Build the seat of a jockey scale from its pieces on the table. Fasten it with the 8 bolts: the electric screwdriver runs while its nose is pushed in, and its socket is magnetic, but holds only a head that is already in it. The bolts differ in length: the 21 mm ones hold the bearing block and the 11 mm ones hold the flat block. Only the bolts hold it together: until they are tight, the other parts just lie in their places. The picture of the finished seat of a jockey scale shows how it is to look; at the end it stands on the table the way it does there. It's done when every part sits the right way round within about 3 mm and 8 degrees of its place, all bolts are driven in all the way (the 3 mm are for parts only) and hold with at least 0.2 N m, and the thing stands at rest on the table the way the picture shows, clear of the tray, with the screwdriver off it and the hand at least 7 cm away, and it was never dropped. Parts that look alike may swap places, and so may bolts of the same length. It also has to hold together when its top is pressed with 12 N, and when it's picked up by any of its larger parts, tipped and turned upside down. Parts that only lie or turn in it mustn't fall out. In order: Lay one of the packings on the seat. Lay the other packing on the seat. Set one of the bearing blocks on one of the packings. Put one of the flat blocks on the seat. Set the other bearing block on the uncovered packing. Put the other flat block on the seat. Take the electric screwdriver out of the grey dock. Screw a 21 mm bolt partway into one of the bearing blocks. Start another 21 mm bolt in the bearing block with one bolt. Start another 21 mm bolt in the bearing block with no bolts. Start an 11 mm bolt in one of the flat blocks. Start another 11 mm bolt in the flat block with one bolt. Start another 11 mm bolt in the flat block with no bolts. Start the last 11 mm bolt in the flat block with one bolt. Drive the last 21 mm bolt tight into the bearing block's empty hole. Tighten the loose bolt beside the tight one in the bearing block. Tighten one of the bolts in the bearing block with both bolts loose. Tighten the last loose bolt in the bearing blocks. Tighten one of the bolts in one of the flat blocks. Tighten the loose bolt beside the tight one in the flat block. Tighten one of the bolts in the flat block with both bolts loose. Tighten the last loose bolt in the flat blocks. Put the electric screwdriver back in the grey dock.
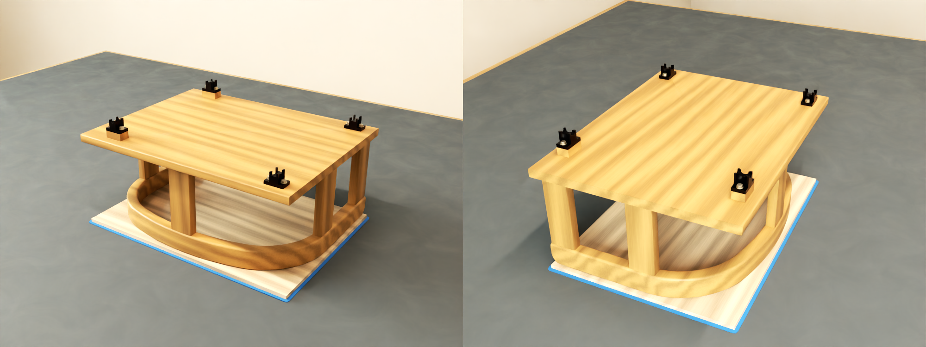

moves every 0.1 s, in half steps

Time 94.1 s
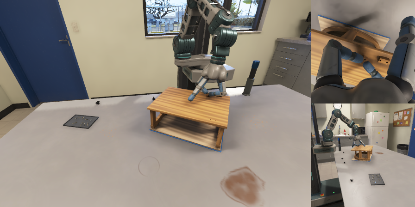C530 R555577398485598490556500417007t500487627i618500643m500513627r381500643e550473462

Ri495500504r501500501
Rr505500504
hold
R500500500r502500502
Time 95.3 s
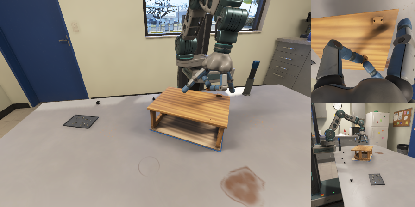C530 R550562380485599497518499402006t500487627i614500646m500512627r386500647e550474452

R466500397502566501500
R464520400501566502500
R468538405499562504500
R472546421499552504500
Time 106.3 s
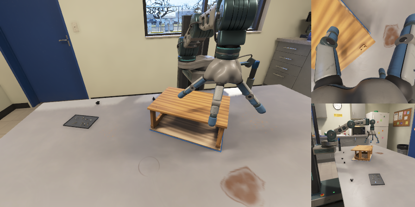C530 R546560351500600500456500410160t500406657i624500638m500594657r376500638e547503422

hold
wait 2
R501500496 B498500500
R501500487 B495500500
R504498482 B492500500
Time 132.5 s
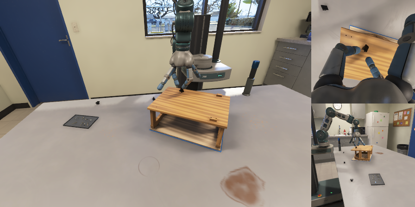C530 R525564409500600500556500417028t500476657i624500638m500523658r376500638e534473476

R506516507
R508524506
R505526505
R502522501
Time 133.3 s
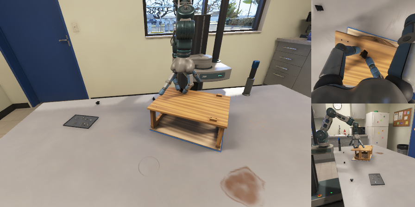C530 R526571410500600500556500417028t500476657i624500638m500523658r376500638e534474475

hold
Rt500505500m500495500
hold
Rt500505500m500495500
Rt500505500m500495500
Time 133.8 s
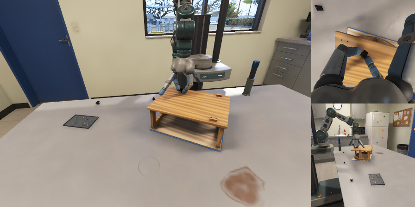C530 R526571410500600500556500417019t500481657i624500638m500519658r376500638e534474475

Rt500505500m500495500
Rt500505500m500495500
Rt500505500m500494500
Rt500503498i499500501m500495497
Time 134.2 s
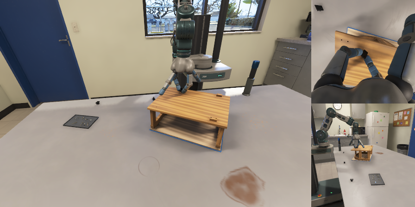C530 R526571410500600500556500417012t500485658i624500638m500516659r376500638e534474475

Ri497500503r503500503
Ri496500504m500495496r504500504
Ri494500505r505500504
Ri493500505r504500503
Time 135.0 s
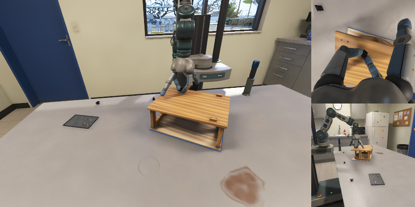C530 R526571410500600500556500417011t500485657i613500647m500515657r385500646e534474475

R501486502r503500502
R501474502495500505500i499500501r499500499
R502468501491500511500
R505478503485502521500r500500499
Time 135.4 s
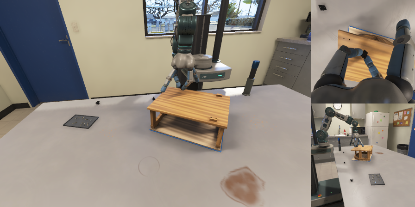C530 R526566410496600497556500417011t500485657i612500648m500515657r387500647e536472479

R507492504481502530500r502500501
R507500504478500535500
R505502505476500535500
R505502503475500538500
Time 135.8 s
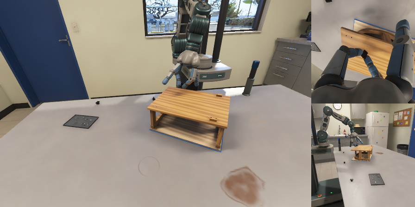C530 R527565411473594481555500417011t500485657i611500648m500515657r388500648e542469485

R507502502475500538500e531504508
R507502502477500537500
R505504505476500535500
R506508500476500535500
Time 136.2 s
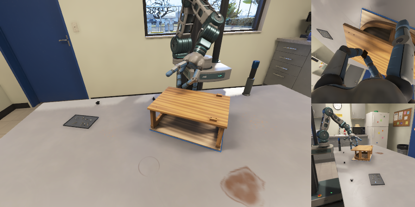C530 R527565411449579466556500417011t500485657i611500648m500515657r389500648e549470485

R504510501480500532500
R504516501485498521500
R504524501492498510500
R505522503497500505500
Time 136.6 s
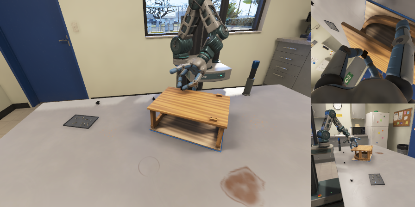C530 R528568411437565457556500417011t500485657i611500648m500515657r389500648e557474479

R505514505
R506508507
R506506507
R505506503
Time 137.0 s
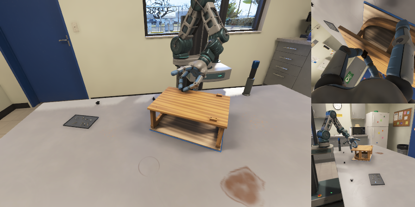C530 R529570412437564457556500417011t500485657i611500648m500515657r389500648e560475478

R502504501t500502499m500497499
Rt500501500m500499500
Rt500499500m500501500
R500500500t500496500m500503500
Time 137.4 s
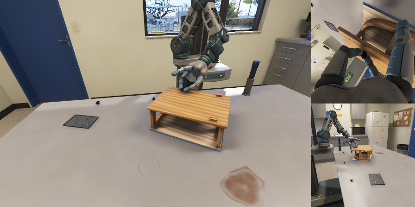C530 R530571412437564457556500417012t500485657i611500648m500516658r389500648e560475478

Rt500495500m500505500
Rt500492500i506500495m500507500r494500496
Rt500495500i509500493r491500493
Ri510500492r490500492
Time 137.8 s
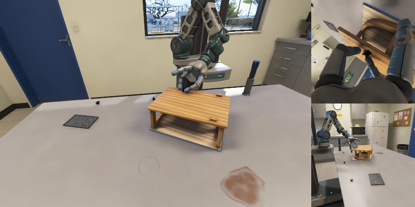C530 R530571412437564457556500417026t500477657i615500645m500522657r384500645e560475478

Rt500499500i508500494r492500494
Ri505500496r495500496
hold
Ri501500499r499500499
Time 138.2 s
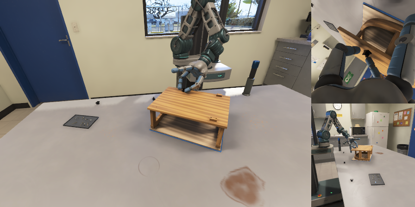C530 R530571412437564457556500417028t500476657i624500638m500524657r376500638e560475478

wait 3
R502496501
R503490503
R505480505502500499500
R508474506505500495500
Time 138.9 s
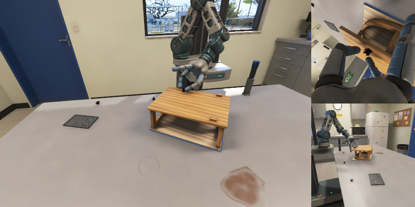C530 R530568413437565457556500417028t500476657i624500638m500524657r376500638e559474479

R505476503510500485500
R496482499516502477500
R492488494521502469500
R492490492522500467500
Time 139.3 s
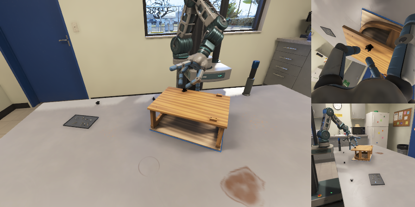C530 R530565413448578466555500417028t500476657i624500638m500524657r376500638e550470485

R490492492522498467500
R490492492522500467500
R490492492522500467500
R490492492522500465500
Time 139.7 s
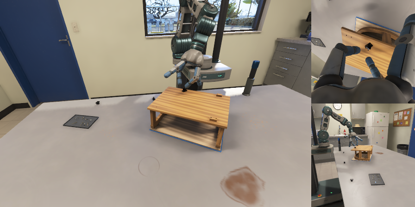C530 R529564412469593480556501417028t500476657i624500638m500524657r376500638e543469487

R487494491522500465500
R487496491522500467500
R490498492519500470500
R492502494516500475500
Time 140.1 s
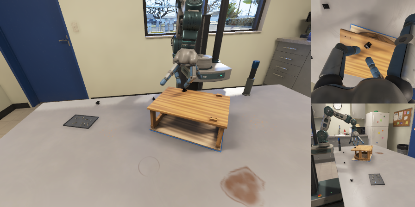C530 R527563411493600495556500417028t500476657i624500638m500524657r376500638e537471481

R495506497510500485500
hold
hold
R500502500
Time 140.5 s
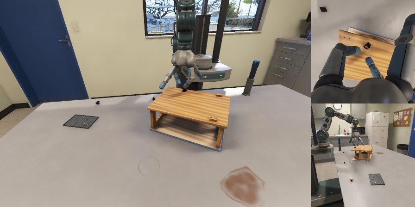C530 R527563410500600500556500417028t500476657i624500638m500524657r376500638e535472477

R500502500
hold
hold
hold
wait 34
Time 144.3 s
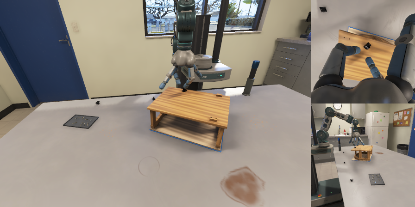C530 R527564410500600500556500417028t500476657i624500638m500524657r376500638e535472478

R503502503
R510506506
R518510512
R518516514
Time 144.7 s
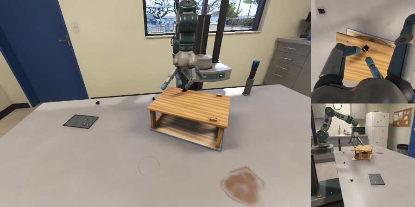C530 R529565412500600500556500417028t500476657i624500638m500524657r376500638e536472478

R511520511e499508504
R506522507
R503518503
R502514499
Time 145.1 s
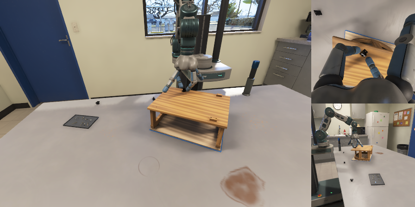C530 R531570413500600500556500417028t500476657i624500638m500524657r376500638e536473479

R502508499
R500504500
hold
hold
Rt500503500m500496500
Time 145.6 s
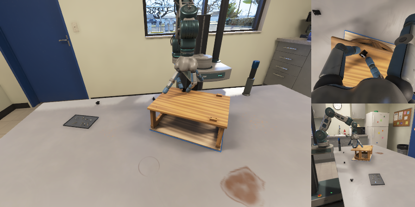C530 R531570413500600500556500417028t500476657i624500638m500524657r376500638e536473478

Rt500504500m500495500
Rt500504500m500495500
Rt500505500m500495500
Rt500505500m500495500
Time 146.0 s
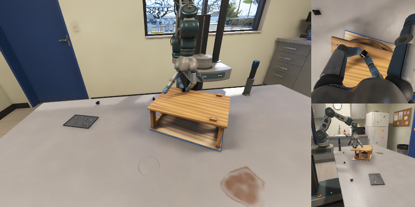C530 R531570413500600500556500417017t500482657i624500638m500518658r376500638e536473478

Rt500505500m500495500
Rt500505500m500495500
Rt500501500m500498499
Rt500502498i498500501m500495497r502500502
Ri496500503r504500503
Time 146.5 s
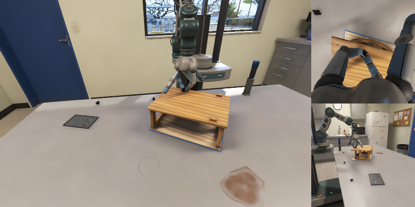C530 R531570413500600500556500417012t500485658i623500639m500515658r376500638e536473478

Rt500505498i495500504m500493497r505500504
Ri494500505m500494498r505500504
Rr507500505
Ri495500504
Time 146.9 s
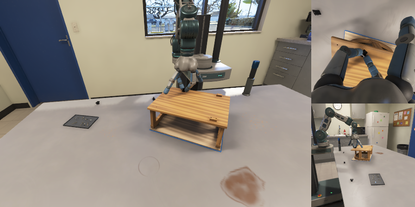C530 R531570413500600500556500417011t500485657i617500644m500515658r382500643e536473478

Ri495500504r506500504
R500498500
R500496500i497500502r502500502
R502488499502502499500r502500502
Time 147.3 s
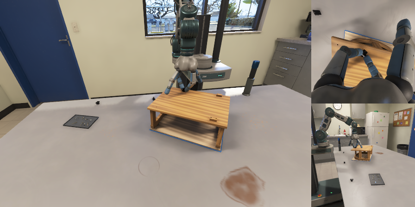C530 R531570413500600500556500417011t500486657i613500647m500515658r388500647e536473478

R508472498502506499500t500503499r501500501
R520462490500520500500
R544462480500544500500
R566470470500564500500t500504498
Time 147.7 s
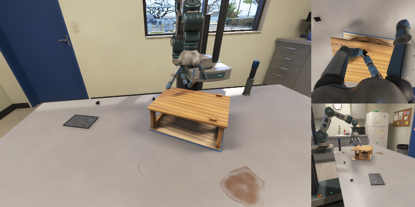C530 R536563411500600500541500409011t500485658i612500648m500515658r389500648e537472478

R581482463500576500500
R589492461500582500500
R586498460500582500500
R575502465499574498500
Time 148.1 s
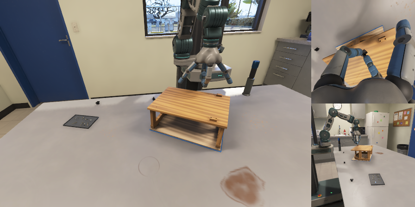C530 R554560403499600500482500402010t500485658i612500648m500515658r389500648e544472470

R555512475499554498500
R533516485499532498500
R512512492499516498500
R501508498
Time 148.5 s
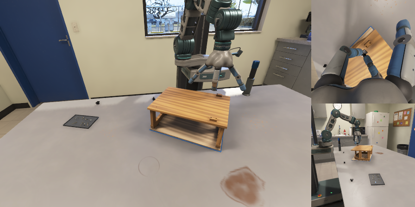C530 R562563399500600500455500411010t500485658i612500648m500515658r389500648e548474465

hold
hold
hold
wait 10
R502500499
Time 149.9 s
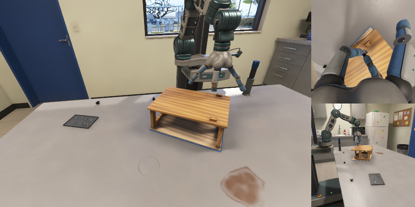C530 R562564399501600500455500411010t500485658i612500648m500515658r389500648e547474465

R504500499
R508502498
R512504497
R515504494500498500500
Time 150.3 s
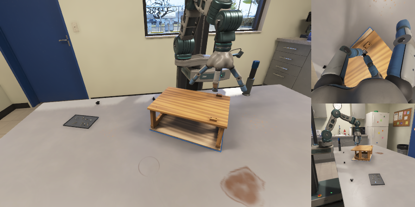C530 R564564398501600500455500411010t500485658i612500648m500515658r389500648e548474464

R517504493m500493497
R517506495
R517506495e507510496
R514508496
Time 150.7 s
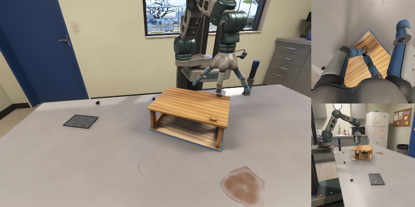C530 R567565397501600500456500410010t500485658i612500648m500515658r389500648e550475462

R508512498
R502512499498498501500
R500510500
R500506500500500500500
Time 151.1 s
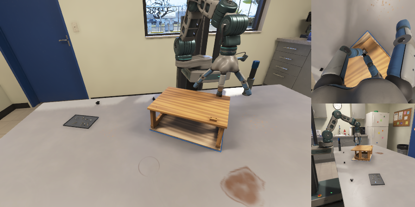C530 R568568397500600499456499410010t500485658i612500648m500515658r389500648e550476462

R500506500
hold
Rm500496498
hold
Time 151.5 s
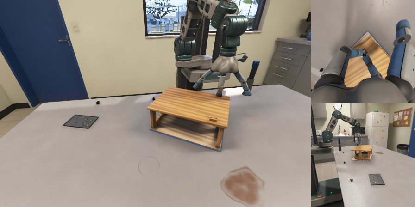C530 R568568397500600500456500410005t500487657i612500648m500512657r389500648e551476461

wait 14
Rm500498499
Rt500501500m500499500
Rt500499500m500501500
Rt500496500m500504500
Rt500494500i501500499m500506500r499500499
Rt500490500i506500495m500511500r494500495
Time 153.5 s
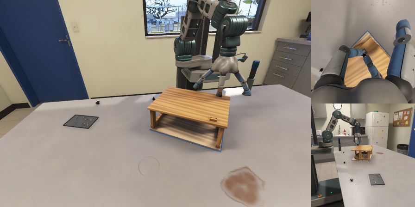C530 R568568397500600499456500410012t500484657i612500648m500515657r389500648e551476462

Ri509500493m500509500r491500493
hold
Rt500499501r494500496
Rt500500501i504500497r496500497
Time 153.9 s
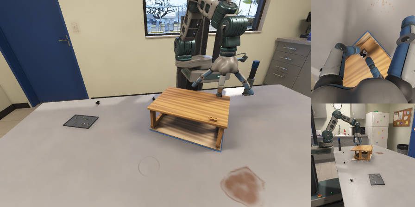C530 R568568397500600500456500410028t500476657i620500641m500523657r380500641e551476462

Ri504500497m500500501r496500497
hold
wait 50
R500498500
R500494500
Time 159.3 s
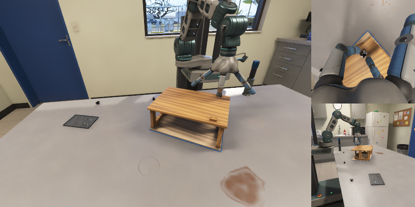C530 R568568397500600500456500410028t500477658i624500638m500523658r376500639e551476462

R496480501
R489468505500498500500
R468470519500496500500
R445480536501494502500
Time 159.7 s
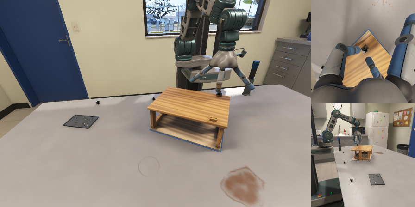C530 R565563398500600499457500409028t500477658i624500638m500523658r376500639e549474465

R428490549500490500500
R420496557500488500500
R414500559502490499500
R414502557502490501500
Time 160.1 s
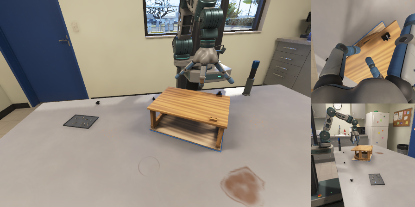C530 R548562410500600499465499406028t500477658i624500638m500523658r376500639e541471478

R413500555501490502500
R414498557500488500500
R412496557502488499500
R411498555502490501500
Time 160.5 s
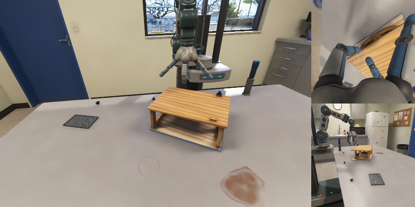C530 R529561422501600499473499404028t500477658i624500638m500523658r376500639e536469489

R413502555501490502500
R416508556500490500500
R423522552500490500500
R430542548501490502500
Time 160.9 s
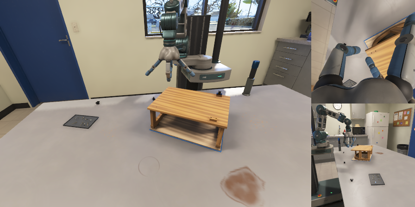C530 R511564435501600499481499402028t500477658i624500638m500523658r376500638e532469497

R435556545501492502500
R435568543501494502500e468518496
R436572540501494502500
R441574541500492500500
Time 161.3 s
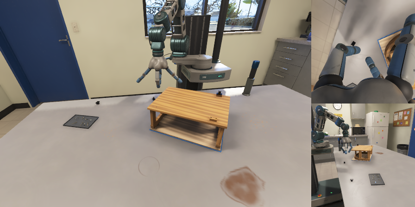C530 R497578444500600500487500401028t500477658i624500638m500523658r376500638e526472496

R443572536500492500500
R447570535501494502500
R464560526499496502500
R481546513
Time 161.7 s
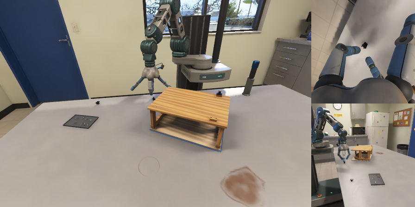C530 R486593452500600500492500400028t500477658i624500638m500523658r376500638e517478493

R493528504
R498512501
R502504499
hold
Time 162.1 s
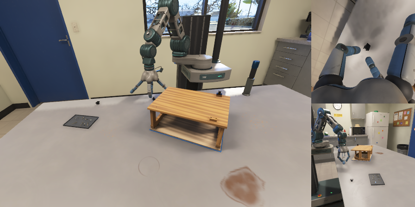C530 R485597452500600500492500400028t500477658i624500638m500523658r376500638e515479492

hold
hold
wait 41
R502504499500498500500
R508508500500496500500
